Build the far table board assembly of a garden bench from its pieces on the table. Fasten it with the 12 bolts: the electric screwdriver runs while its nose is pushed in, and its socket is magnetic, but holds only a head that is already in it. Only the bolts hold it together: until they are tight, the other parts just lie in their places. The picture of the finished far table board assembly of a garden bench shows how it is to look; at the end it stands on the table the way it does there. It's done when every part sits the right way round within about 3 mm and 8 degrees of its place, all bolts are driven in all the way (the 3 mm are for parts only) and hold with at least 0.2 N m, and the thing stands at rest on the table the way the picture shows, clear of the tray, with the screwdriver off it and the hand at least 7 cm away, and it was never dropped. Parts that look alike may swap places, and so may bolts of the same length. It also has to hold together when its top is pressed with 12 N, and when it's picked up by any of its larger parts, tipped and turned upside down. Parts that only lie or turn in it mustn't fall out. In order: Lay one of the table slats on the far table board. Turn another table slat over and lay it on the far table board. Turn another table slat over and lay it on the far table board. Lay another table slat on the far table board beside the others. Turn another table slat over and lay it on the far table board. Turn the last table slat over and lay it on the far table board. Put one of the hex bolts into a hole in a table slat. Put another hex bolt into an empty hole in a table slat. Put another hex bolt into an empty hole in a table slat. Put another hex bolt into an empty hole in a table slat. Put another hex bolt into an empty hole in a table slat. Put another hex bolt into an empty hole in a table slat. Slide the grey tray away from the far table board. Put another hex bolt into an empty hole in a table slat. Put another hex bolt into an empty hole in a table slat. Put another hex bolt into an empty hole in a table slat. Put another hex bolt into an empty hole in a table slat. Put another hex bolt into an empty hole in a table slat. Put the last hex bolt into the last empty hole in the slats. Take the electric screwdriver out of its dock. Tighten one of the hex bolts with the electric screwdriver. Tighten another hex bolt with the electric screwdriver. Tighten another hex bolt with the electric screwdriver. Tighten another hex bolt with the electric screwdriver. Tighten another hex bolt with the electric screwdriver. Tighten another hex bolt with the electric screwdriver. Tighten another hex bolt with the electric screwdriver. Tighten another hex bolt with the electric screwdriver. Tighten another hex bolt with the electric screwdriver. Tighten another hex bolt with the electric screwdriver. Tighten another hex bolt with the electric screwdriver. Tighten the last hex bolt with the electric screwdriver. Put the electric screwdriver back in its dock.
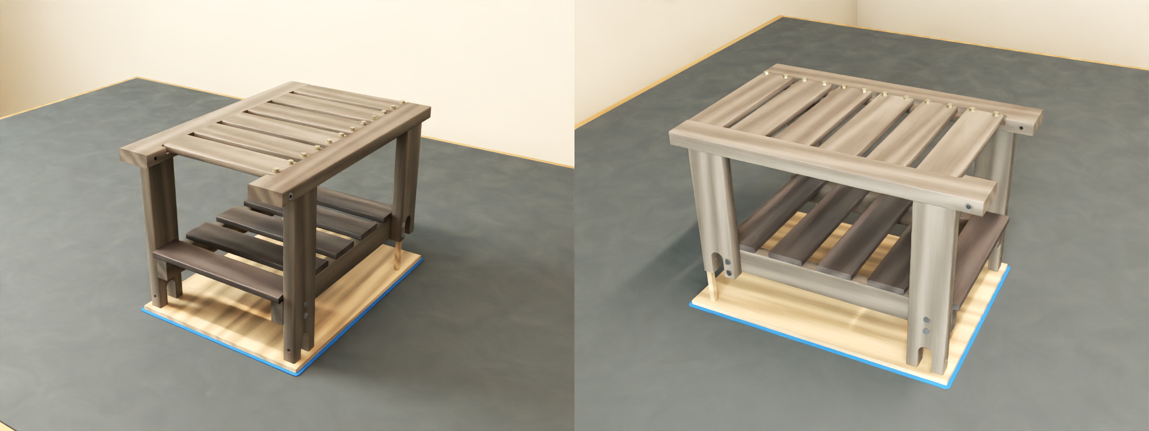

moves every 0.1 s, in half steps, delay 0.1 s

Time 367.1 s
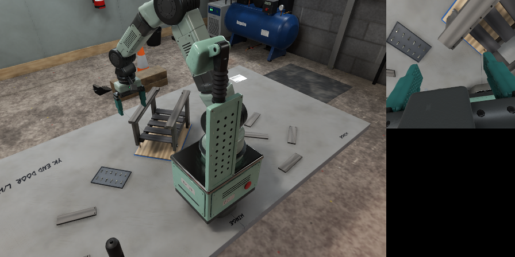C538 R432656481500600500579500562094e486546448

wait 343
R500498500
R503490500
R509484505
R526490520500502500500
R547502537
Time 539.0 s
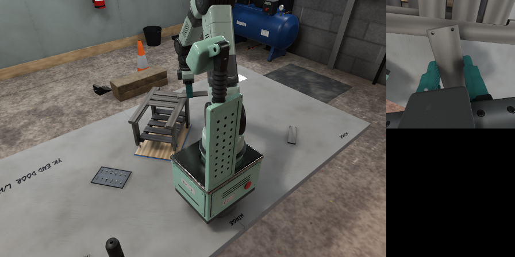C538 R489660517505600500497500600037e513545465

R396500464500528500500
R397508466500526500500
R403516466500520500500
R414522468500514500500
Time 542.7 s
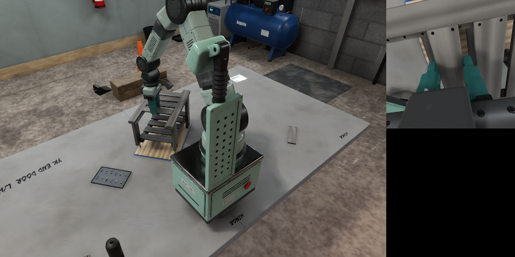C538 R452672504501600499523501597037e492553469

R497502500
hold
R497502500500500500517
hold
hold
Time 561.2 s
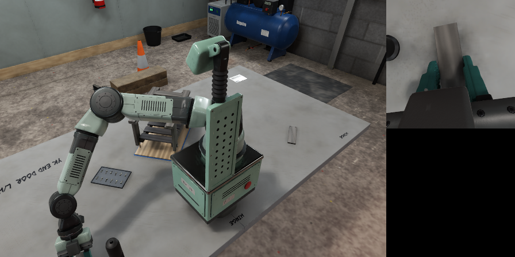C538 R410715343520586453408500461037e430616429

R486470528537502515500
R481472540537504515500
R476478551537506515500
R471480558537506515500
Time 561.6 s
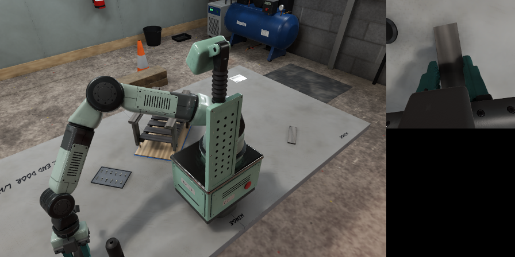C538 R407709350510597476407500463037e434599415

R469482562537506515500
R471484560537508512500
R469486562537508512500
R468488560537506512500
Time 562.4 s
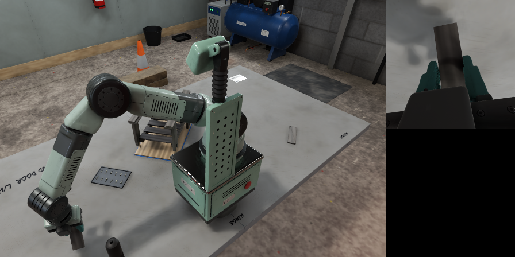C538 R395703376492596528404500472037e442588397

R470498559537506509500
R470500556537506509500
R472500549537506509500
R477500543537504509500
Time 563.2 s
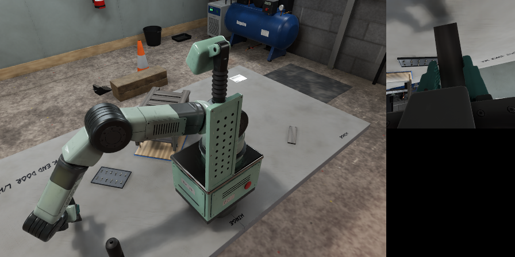C538 R386702393485570570402500479037e443603382

R500504503512500503500
hold
hold
hold
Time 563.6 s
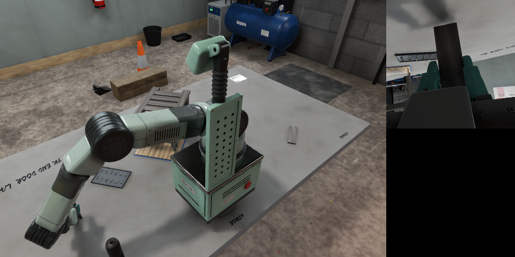C538 R385703394484564575402500479037e444607379

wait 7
R500502500
R500506500
R500510500
R500508500
R500506500
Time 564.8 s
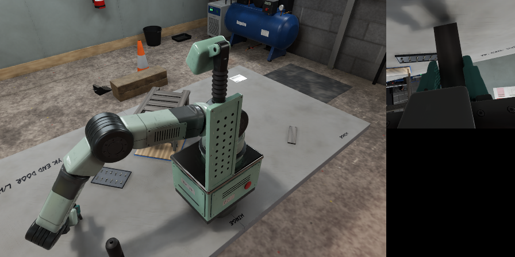C538 R385704394484564575402500479037e443608379

R500504500
R500506500
hold
R500500500
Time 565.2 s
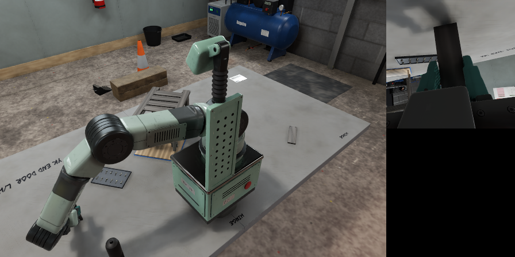C538 R385705394484564575402500479037e443609379

hold
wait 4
R500500500500500500531
hold
hold
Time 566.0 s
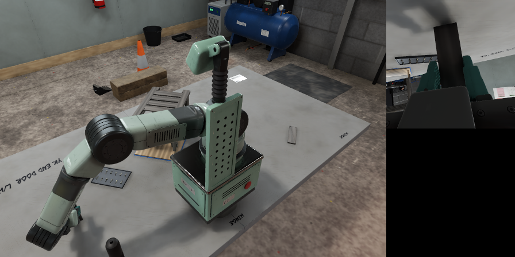C538 R385705394484564575402500479044e443609379

hold
hold
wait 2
R500498500492500499500
R500496503483500498500
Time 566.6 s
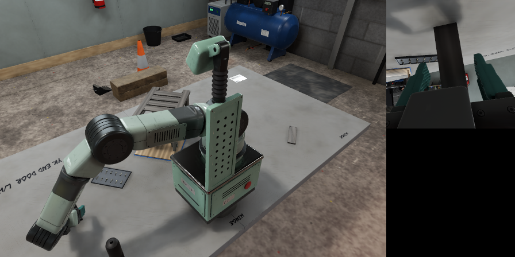C538 R385705394484564575402500479068e443609379

R498494504475500494500
R500494503468500492500
R502492499464500493500
R500490497461500492500
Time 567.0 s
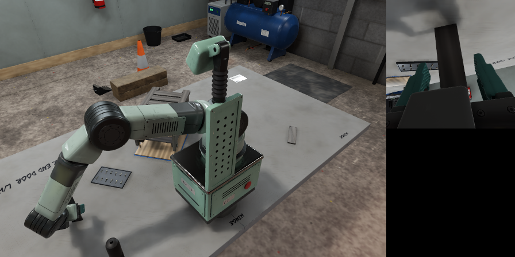C538 R385705394487576563402500479068e442601386

R500490497461500492500
R498490501460500491500
R500492500460500491500
R500492500460502491500
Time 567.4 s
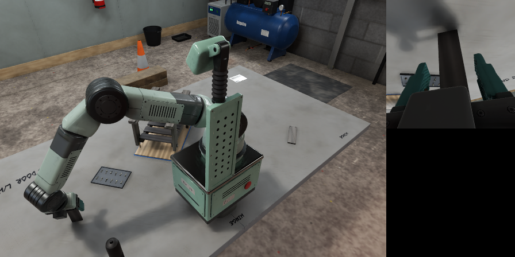C538 R385703394491591540402500479068e440591400

R500492500461500492500
R500494500461500492500
R501496502460500491500
R501496502460500491500
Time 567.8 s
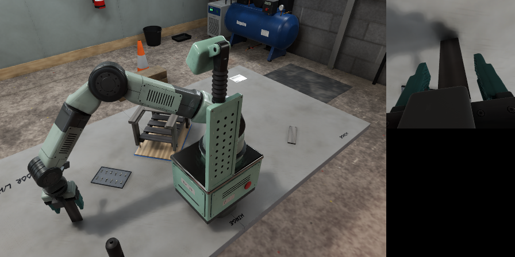C538 R385701394497599513402500479068e438587417

R500496503460500491500
R500496500461500492500
R500498503461500492500
R498498501460500491500
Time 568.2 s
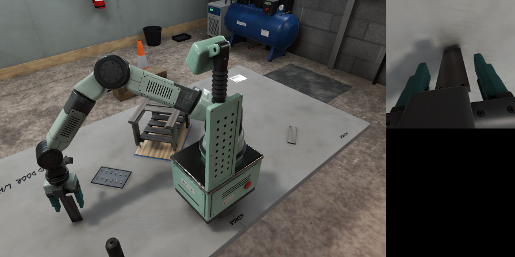C538 R386700394503599485402500479068e437591436

R498500501460500491500
R500498500460500491500
R500498500461500492500
R500498500461500492500
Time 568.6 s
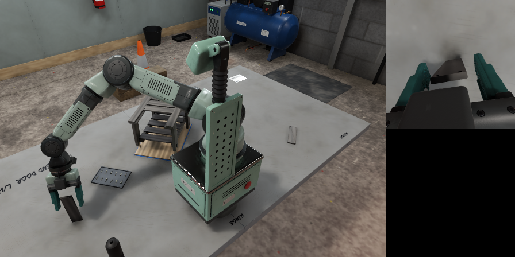C538 R385700394509590457402500479068e438601454

R500500500460500491500
R501500502460502491500
R501500502460502491500
R500500500461500492500
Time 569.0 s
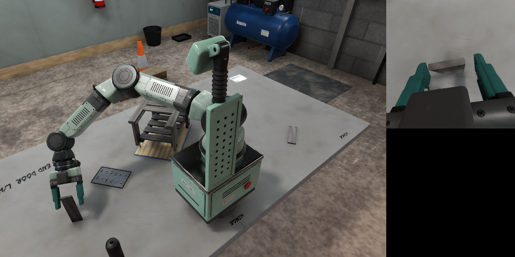C538 R385700394514574434402500479068e440616466

R498502501461500492500
R501502502461500492500
R501500502467500493500
R500500500472500494500
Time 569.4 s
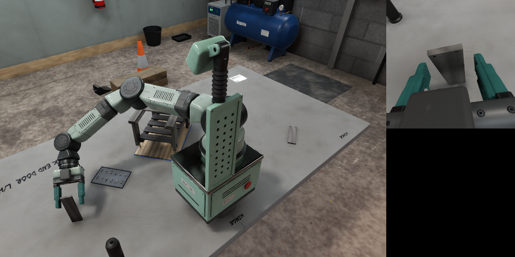C538 R385700395518552416402500479068e442632472

R498500501476500496500
R501500502482500496500
R501500502488500497500
hold
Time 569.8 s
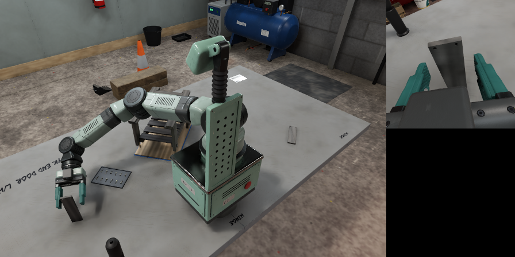C538 R385700395519536409402500479068e443642472

hold
hold
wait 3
R500500500500500500460
R500500500500500500460
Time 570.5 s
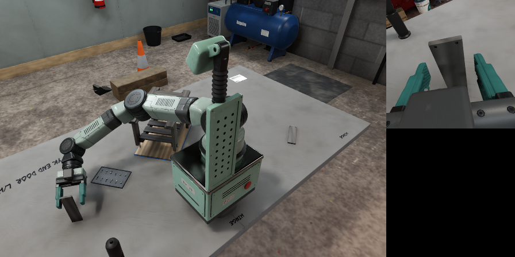C538 R386700395520534408402500479068e444644471

R500500500500500500460
R500500500500500500460
R500500500500500500460
hold
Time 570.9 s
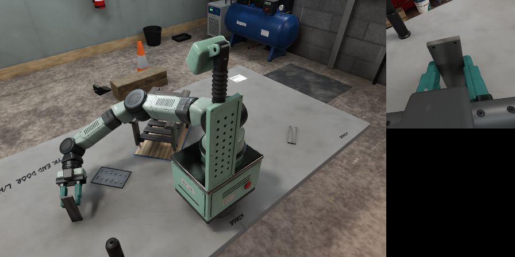C538 R386700395520534408402500479037e444644471

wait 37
R500498500
R501486502
R505468506503500500500
R513452523506504501500
R521444540508510501500
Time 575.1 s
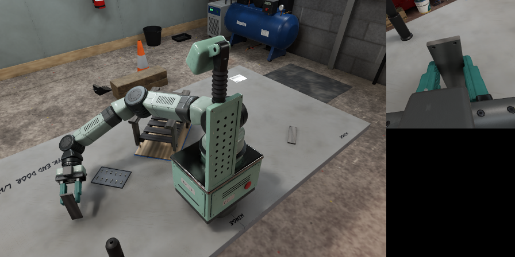C538 R386696396519535408402500479037e444641473

R526442553514520502500
R527444555520526502500
R526456550524528502500
R521468544526530500500
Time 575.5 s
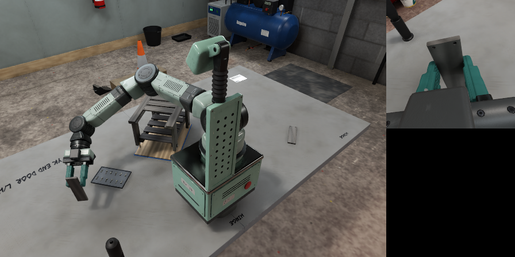C538 R391684406505545411400500494037e454625487

R522472541524530499500
R522472541523528497500
R522474541525528496500
R519476541524530494500
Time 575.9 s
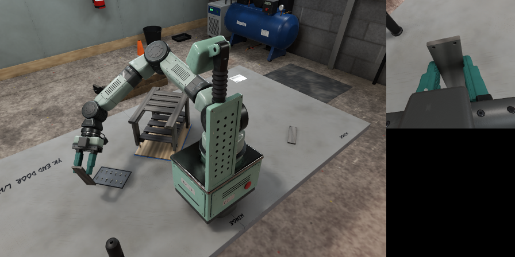C538 R396678415488560421401500516037e465605494

R519476541524530494500
R521476544524530492500
R523476546524530492500
R524478547523530490500
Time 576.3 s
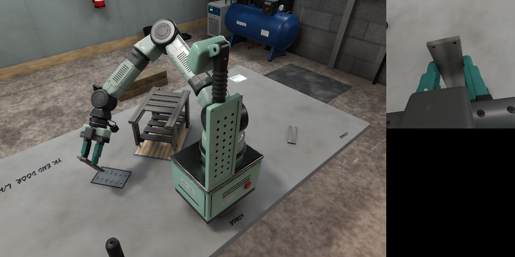C538 R400673424475573437407500537037e473584490

R525476549521530488500
R528476549522530486500
R528474549522530486500
R527476548519530485500
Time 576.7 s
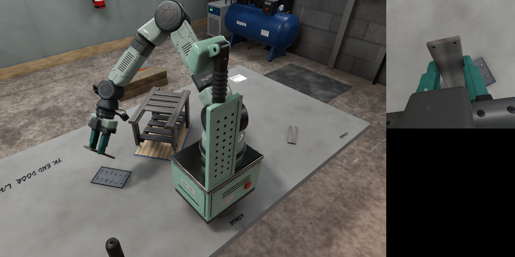C538 R406668434470584455418501557037e480566479

R527478548518528484500
R530480548519530483500
R531482547518530481500
R528484546517530482500
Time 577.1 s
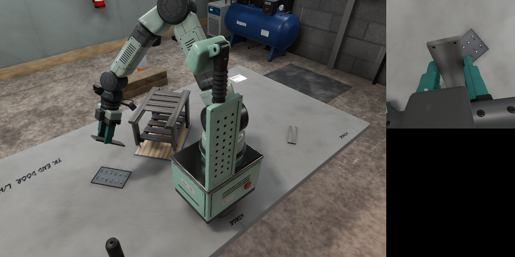C538 R412664444472592474432500573037e485553465

R528484549515528481500
R532482551514528479500
R535484551513530477500
R536484550513530477500
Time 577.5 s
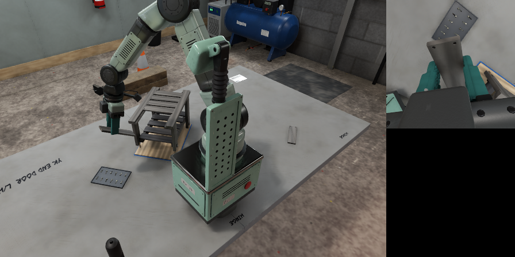C538 R418660454482598488449501586037e487547454

R536484546511530479500
R537484547510530477500
R536486546509530475500
R536488546506530475500
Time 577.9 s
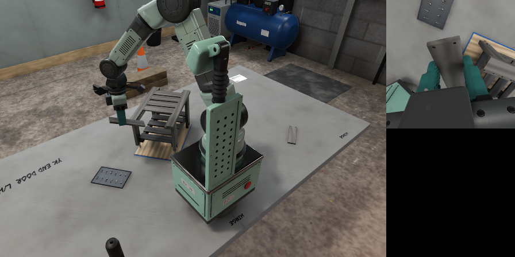C538 R426657464496600498469500595037e488545449

R538490546506530475500
R540494545505530474500
R539498543503528475500
R538504546502530476500
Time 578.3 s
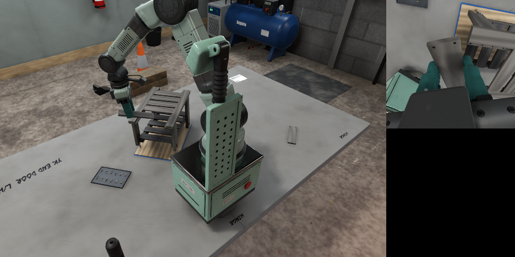C538 R434655473514599501490501600037e486546449

R540508548500530474500
R541514549499530476500
R543524553498528478500
R539534553498524481500
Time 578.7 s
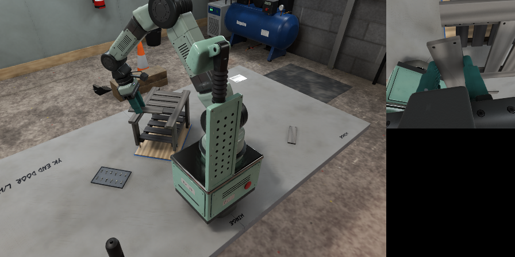C538 R442657483531595496512500599037e481551455

R530542542497516487500
R519546531498510491500
R511540517
R505528506
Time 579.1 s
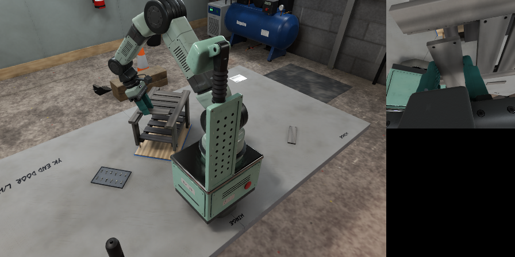C538 R448666491539592490523501597037e476557463

R503514500
hold
hold
hold
R500500500
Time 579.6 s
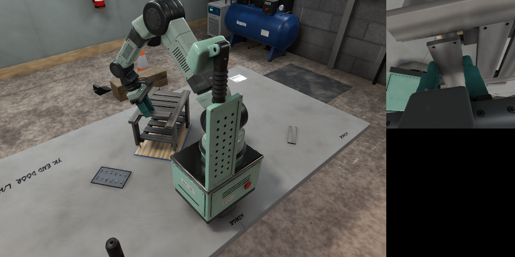C538 R448668492538592491523500597037e475559464

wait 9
R500502500
R501506502
R500510503
R500510503
R497510502
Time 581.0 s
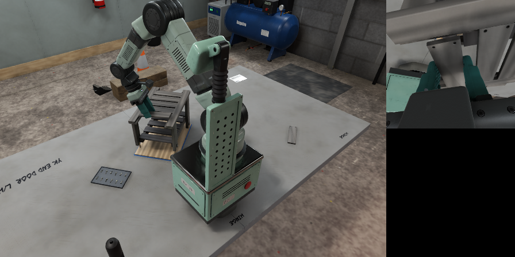C538 R448670492538592491523500597037e474559465

R496508501
R496506501
R496504501501500504500
R497504500501500507500
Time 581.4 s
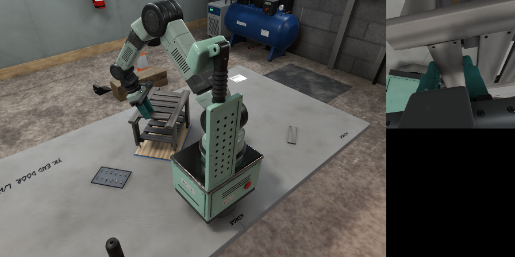C538 R447671492538592491523500597037e473560466

R497504500502500509500
R498504501502500509500
hold
hold
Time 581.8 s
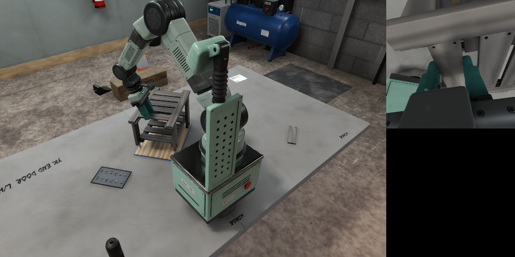C538 R447672492533594491523501597037e475559465

hold
R500500500501500502517
hold
hold
hold
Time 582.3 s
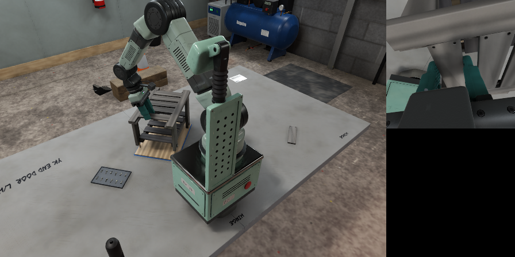C538 R447672492532594492523501597043e476559465

hold
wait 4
R502500499504500505500
R504500499510500513500
R504498499513500517500
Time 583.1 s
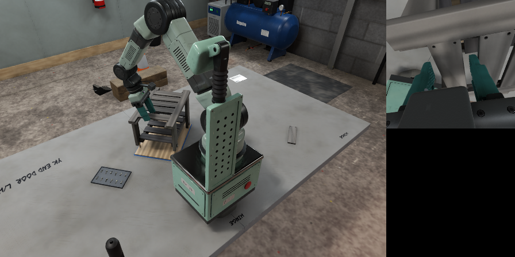C538 R448672492531595493523500597054e476558465

R506496498513498517500
R506496498513498517500
R506498498513498517500
R506498498512498519500
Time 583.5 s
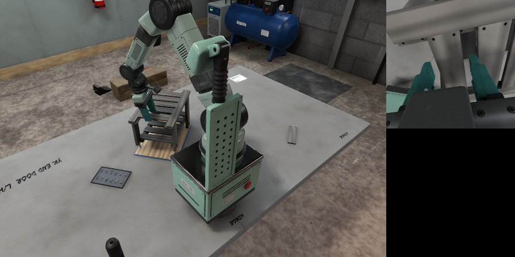C538 R449672492519598502523493597054e481553460

R507498499512498519500
R507498502513498517500
R505498504511498514500
R503498508508500507500
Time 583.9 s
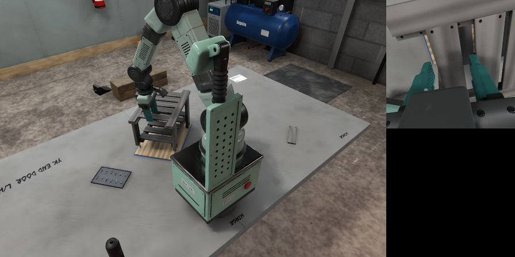C538 R450672492506599511522487597054e486549456

R504498512
R501500512
R503500510
R503500510
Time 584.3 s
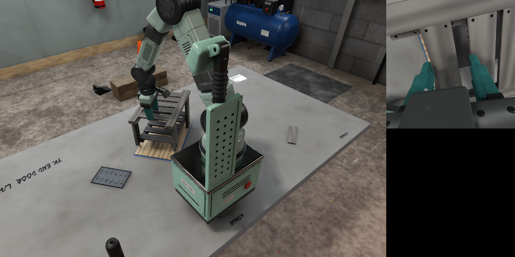C538 R451671494503599515523485596054e487548455

R503500510
hold
R500500503
hold
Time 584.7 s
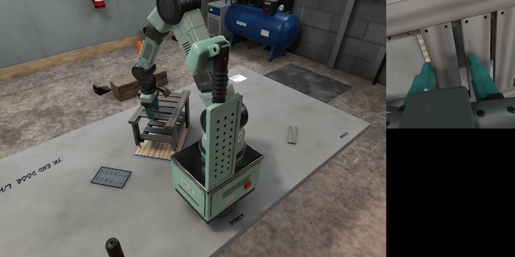C538 R451671496504599515523485596054e487548456

R501498502
R500494500
R500492497
R500490497
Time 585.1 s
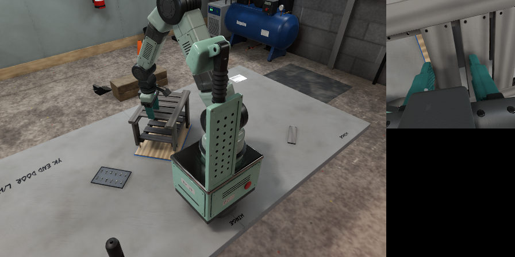C538 R451671496504599515523485596054e487548456

R500490497
R500492500
hold
hold
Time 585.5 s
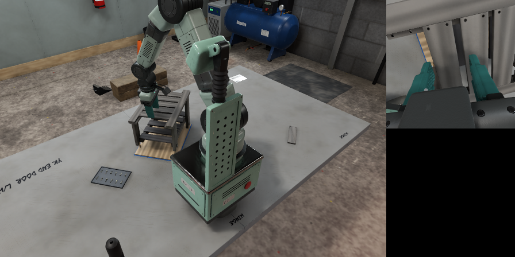C538 R451669495504599515523485596054e488547455

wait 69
R501490502
R505476504
R525468513500504500500
R552470525500510500500
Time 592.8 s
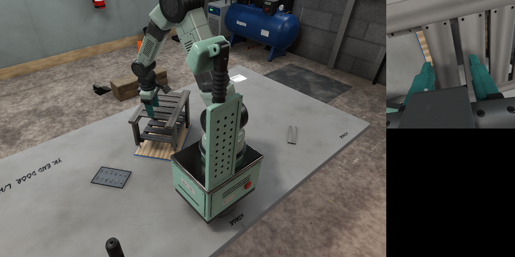C538 R452667496503599515523485596054e490546454

R575478535498520501500
R585486538500530503500
R583496535500538503500
R568502529500540503500
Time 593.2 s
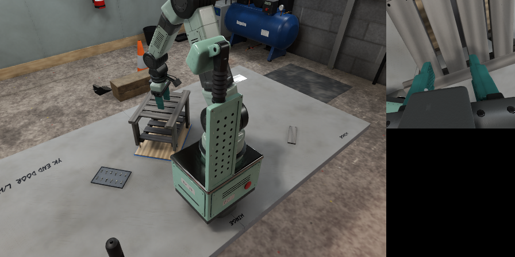C538 R465662502504599514536485592054e498543453

R560506525498540501500
R553506522500540500500
R546506517501540502500
R545506516501540502500
